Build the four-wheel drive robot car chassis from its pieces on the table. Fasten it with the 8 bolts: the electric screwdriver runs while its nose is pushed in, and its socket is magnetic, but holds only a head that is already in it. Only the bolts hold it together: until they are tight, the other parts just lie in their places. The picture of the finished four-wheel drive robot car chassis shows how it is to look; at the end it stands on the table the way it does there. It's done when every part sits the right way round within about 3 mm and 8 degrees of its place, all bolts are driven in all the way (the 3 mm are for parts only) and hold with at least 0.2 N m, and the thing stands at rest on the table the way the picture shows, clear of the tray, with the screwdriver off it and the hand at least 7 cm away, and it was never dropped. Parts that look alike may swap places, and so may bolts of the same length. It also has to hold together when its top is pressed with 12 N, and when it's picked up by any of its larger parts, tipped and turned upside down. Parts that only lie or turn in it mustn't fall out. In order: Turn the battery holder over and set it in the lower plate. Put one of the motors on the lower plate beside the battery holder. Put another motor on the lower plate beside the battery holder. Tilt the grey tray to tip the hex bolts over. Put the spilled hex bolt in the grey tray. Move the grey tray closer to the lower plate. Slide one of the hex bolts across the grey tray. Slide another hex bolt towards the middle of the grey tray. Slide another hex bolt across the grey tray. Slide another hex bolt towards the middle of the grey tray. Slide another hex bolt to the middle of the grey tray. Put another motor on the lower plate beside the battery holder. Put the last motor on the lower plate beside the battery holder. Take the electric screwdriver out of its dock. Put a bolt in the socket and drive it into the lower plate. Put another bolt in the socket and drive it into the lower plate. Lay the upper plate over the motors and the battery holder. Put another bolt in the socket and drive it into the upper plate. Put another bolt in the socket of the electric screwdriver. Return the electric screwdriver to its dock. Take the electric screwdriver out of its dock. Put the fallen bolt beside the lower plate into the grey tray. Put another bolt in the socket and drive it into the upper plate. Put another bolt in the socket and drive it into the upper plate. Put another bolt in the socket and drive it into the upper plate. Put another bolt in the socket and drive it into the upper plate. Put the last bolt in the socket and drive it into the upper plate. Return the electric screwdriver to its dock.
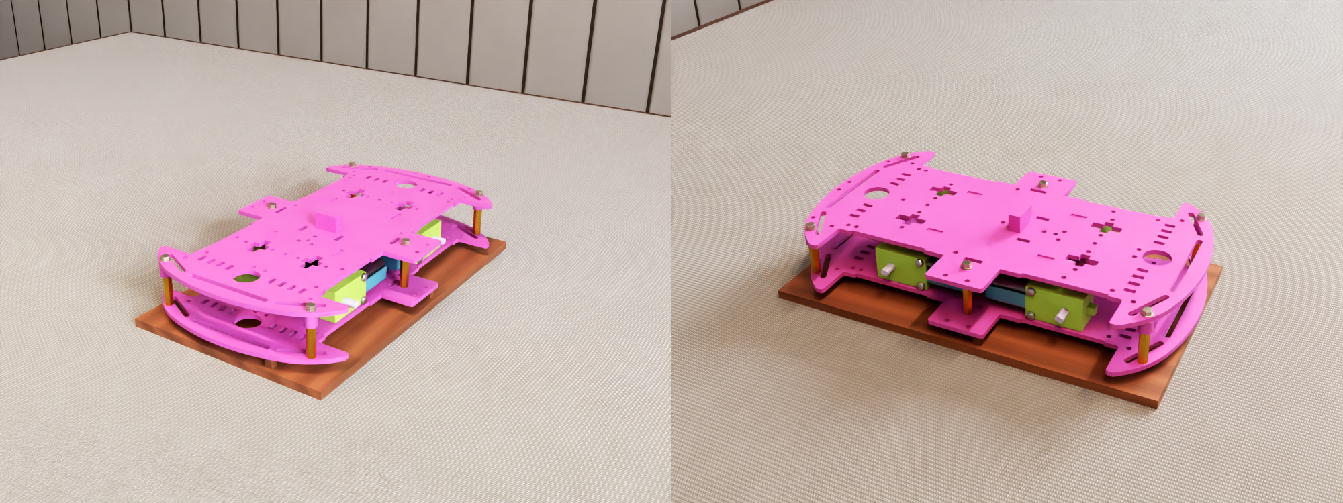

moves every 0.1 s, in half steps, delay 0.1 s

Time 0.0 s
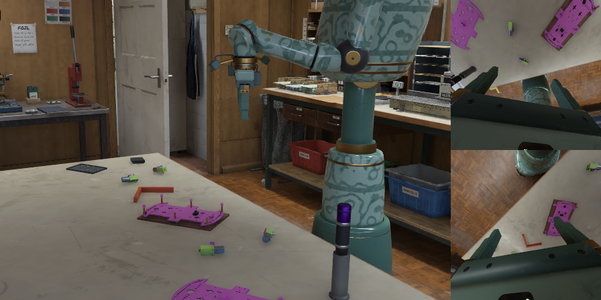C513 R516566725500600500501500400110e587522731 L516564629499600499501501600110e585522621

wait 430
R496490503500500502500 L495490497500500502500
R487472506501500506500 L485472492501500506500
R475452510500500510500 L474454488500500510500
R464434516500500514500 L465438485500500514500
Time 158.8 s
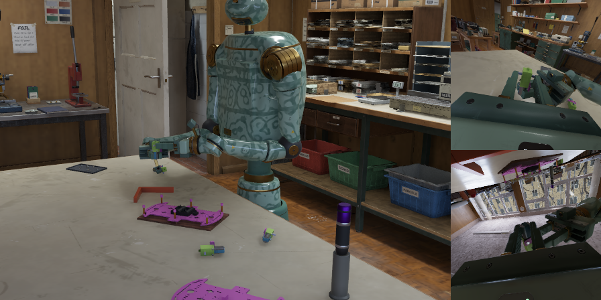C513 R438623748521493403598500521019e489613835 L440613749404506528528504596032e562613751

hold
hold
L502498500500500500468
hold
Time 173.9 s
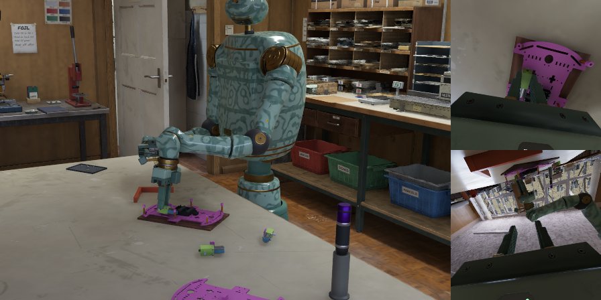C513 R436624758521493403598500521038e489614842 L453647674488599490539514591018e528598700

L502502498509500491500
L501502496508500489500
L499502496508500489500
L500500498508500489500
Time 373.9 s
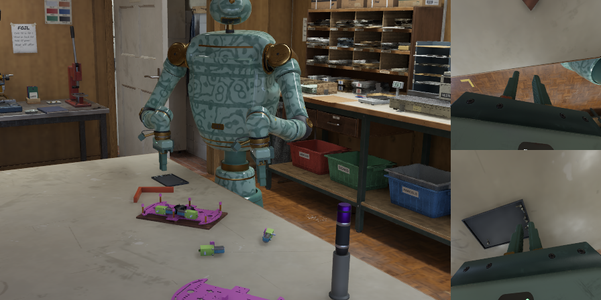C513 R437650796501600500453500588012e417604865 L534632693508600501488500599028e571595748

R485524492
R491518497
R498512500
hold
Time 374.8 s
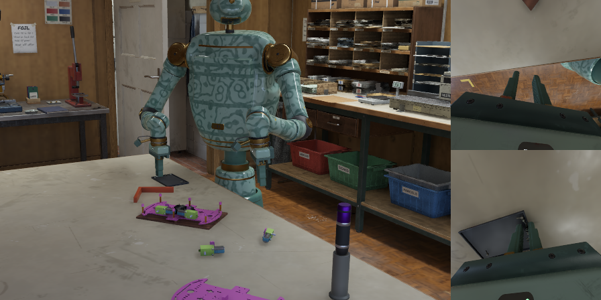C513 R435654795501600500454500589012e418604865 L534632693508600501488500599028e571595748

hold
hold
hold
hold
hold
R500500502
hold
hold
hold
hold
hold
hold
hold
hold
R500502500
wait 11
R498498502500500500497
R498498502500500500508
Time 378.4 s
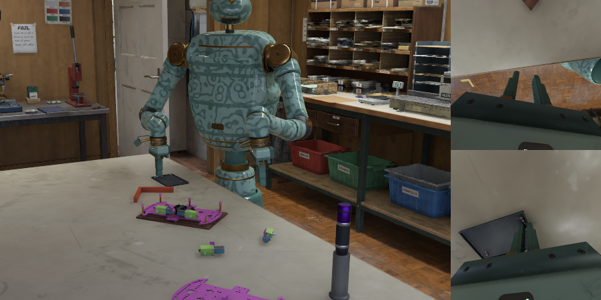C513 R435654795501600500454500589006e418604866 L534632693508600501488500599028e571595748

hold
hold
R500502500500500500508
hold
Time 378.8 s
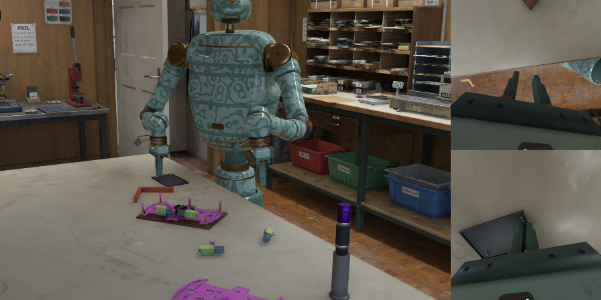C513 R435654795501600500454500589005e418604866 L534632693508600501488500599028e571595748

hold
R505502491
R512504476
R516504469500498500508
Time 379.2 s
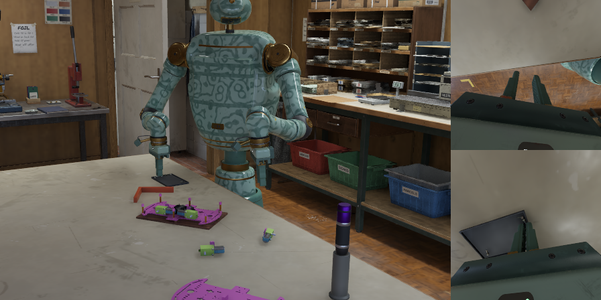C513 R436654793501600500454500589004e419605863 L534632693508600501488500599028e571595748

R517504467
R517506467500496500497
R492500513500500500500
hold
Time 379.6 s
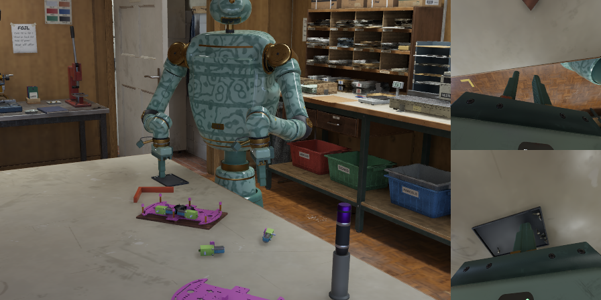C513 R439654787501600501452500588000e420605859 L534632693508600501488500599028e571595748

hold
hold
hold
hold
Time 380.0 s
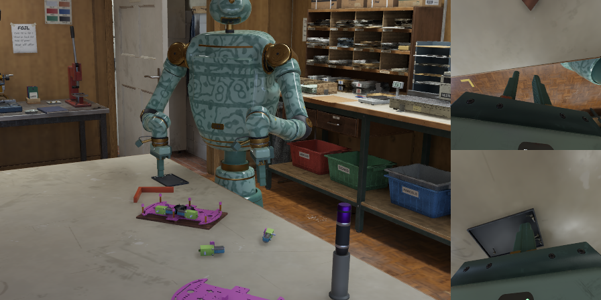C513 R437653790501600501453500588000e419605861 L534632693508600501488500599028e571595748

hold
hold
R507502491
R519504467500498500500
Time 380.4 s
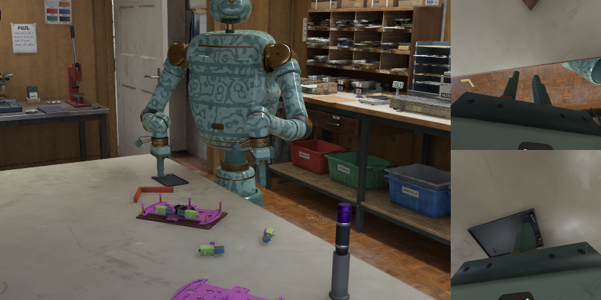C513 R437653790501600501453500588000e420605860 L534632693508600501488500599028e571595748

R527506451500496502500
R526504456498496502500
R523500464498496500500
R521498466500496500500
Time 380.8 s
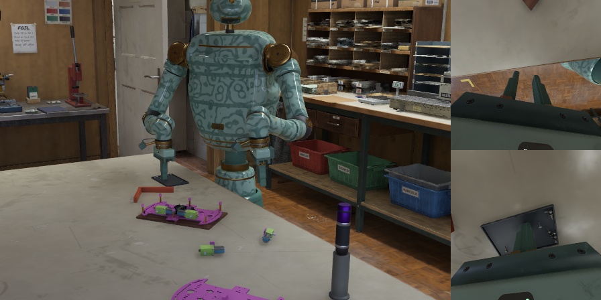C513 R442654781500600501451500587000e424607850 L534632693508600501488500599028e571595748

R519500467500496500500e521502468
R519500469498496500500
R518498471498496500500
R514498472500496500500
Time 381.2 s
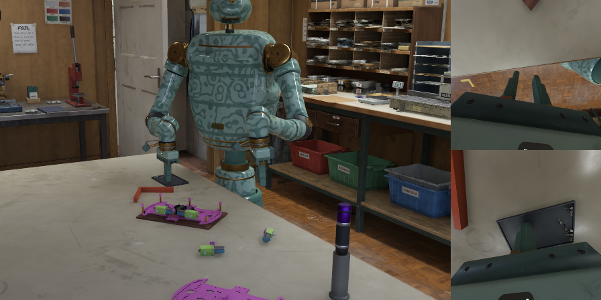C513 R447654773500600500448500585000e428607843 L534632693508600501488500599028e571594748

R511498478
R506498489
hold
hold
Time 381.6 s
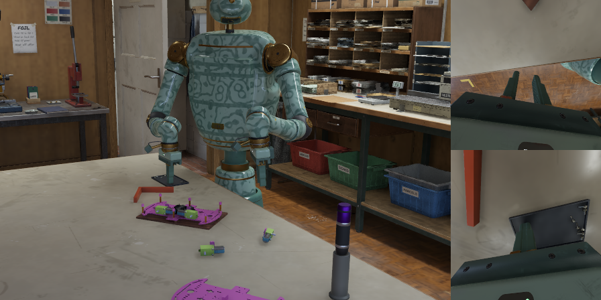C513 R449654770500600501447499585000e429606839 L534632693508600501488500599028e571594748

hold
hold
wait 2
R500500502500498500514
R500500502498498498513
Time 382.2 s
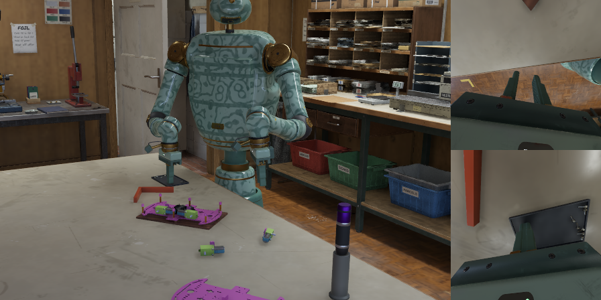C513 R449654770500600500446500584012e429606840 L534632693508600501488500599028e571594748

R499498504
R499488504
R500480502
R500480500
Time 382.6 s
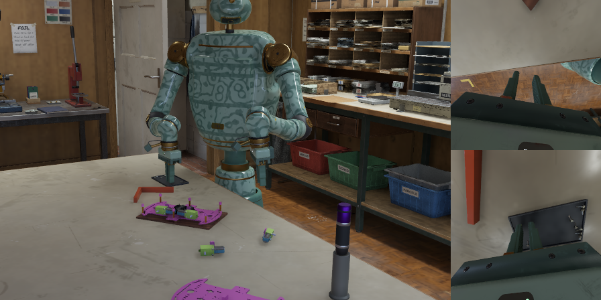C513 R448652770501600500446501584013e429606840 L534632693508600501488500599028e571594748

R500482500
hold
hold
hold
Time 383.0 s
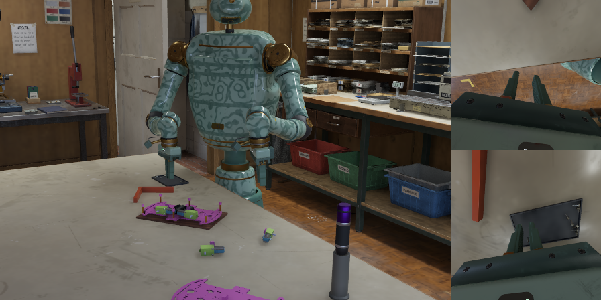C513 R448650770501600500446501584013e428606840 L534632693508600501488500599028e571594748

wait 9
R500498502500498500500
R494498515500490500500
R485498535500480500500
R476496556500468500500
R468494570502460500500e461494563
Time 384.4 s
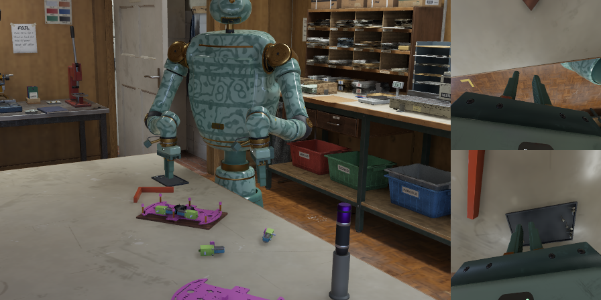C513 R445649777501600500434501575013e423606847 L534632693508600501488500599028e571594748

R467494576502458500500
R467494576500458500500
R473496559500466500500
R481498537502478500500
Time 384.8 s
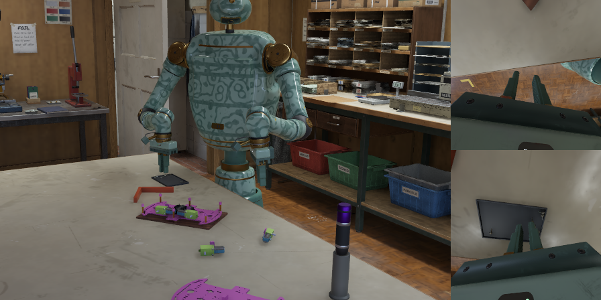C513 R439648793501600500415501552013e414602862 L534632693508600501488500599028e571594748

R491500518502488500500
R497500507
hold
hold
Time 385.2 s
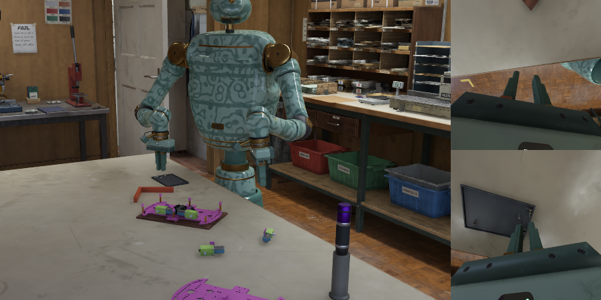C513 R437648795501600501412500547013e413601864 L534632693508600501488500599028e571594748

hold
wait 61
R502500498500502500503
R500504488500512500500
R501510478500522500495
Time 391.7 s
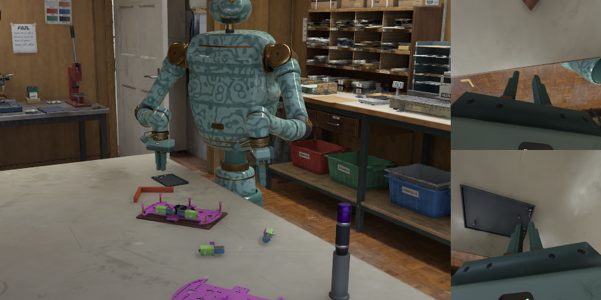C513 R438648795501600501413500549016e413601863 L534632693508600501488500599028e571594748

R502510475500524500500
R501508480500520500500e518512483
R500504488500512500500
hold
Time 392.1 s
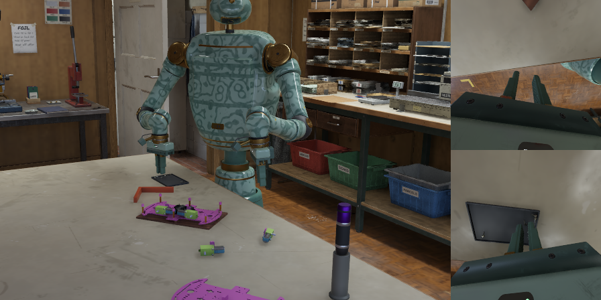C513 R437651790501600501422500562012e417604859 L534632693508600501488500599028e571595748

hold
hold
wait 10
R500508500
R500518500
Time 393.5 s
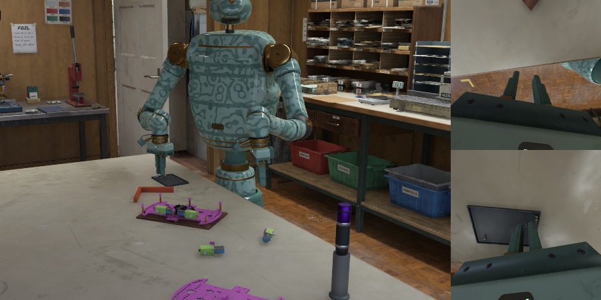C513 R437651789501600501422500563012e417604859 L534632693508600501488500599028e571595748

R500518502
R500512502498500502500
R500510500
R500508500500500500500
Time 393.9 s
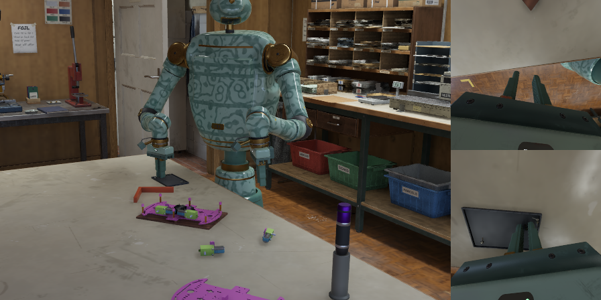C513 R437655789500600500422500563012e418604860 L534632693508600501488500599028e571595748

R500504502
R500502502
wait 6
R500500502
R500498502500500500497
hold
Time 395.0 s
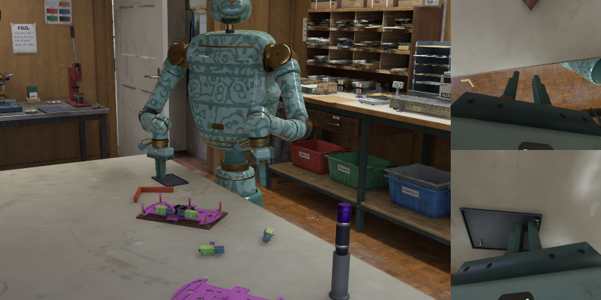C513 R437655790500600501422500563012e418604860 L534632693508600501488500599028e571595748

R502498500500500500497
hold
R500498500
R500488500
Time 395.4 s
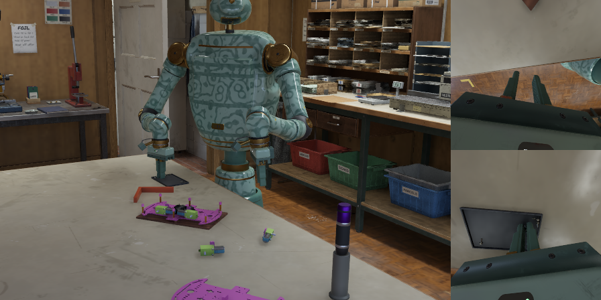C513 R438655790500600501422500563007e418604860 L534632693508600501488500599028e571595748

R500478500
R500482500
hold
hold
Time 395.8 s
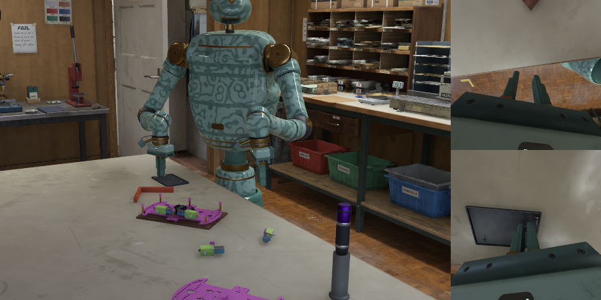C513 R438652789500600501422500563007e417604859 L534632693508600501488500599028e571595748

hold
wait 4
R504498497500502500500
R513498482500510500500
R525500464500518500500
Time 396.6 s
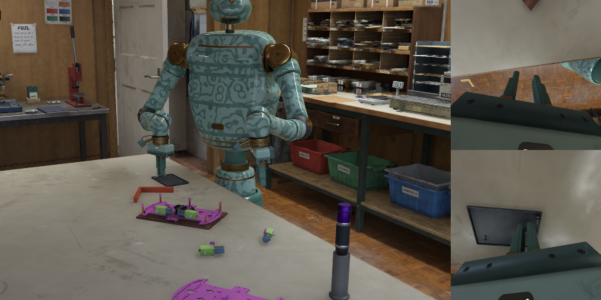C513 R440652787501600501426500567007e418604857 L534632693508600501488500599028e571595748

R531500451500522500500e537514452
R534500444500526500500
R534500444500526500500
R533500448500524500500
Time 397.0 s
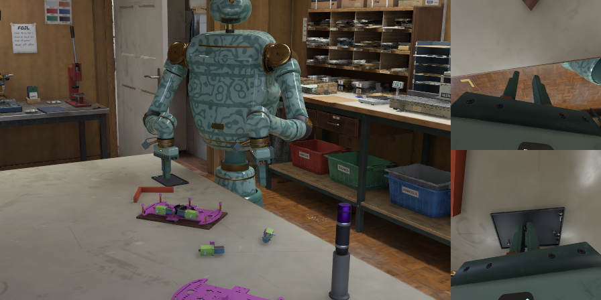C513 R446652776501600501438500579007e426607845 L534632693508600501488500599028e571595748

R524502460498518500500
R515508478498510500500
R507512491
R502512498
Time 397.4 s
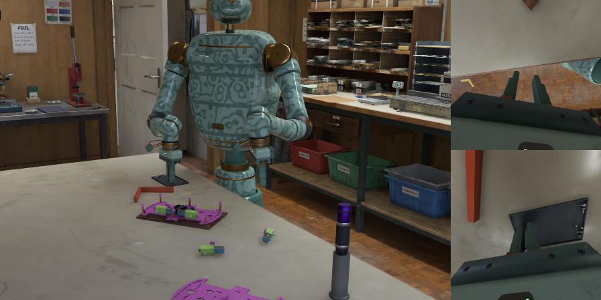C513 R450654770501600501446500584007e430607840 L534632693508600501488500599028e571595748

R500508500
R498502502500500500507
R500500502
hold
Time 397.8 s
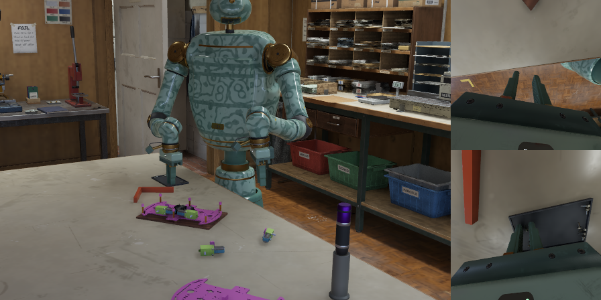C513 R449655770501600501446500584014e430607840 L534632693508600501488500599028e571595748

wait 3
R500496500
R500486502
R500478502
R500478500
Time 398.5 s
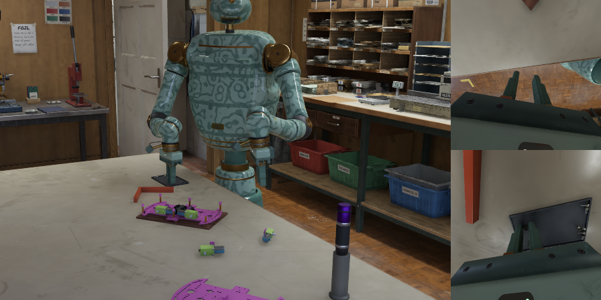C513 R450653770501600500446500584014e430607840 L534632693508600501488500599028e571595748

R500484500
R500490500
hold
hold
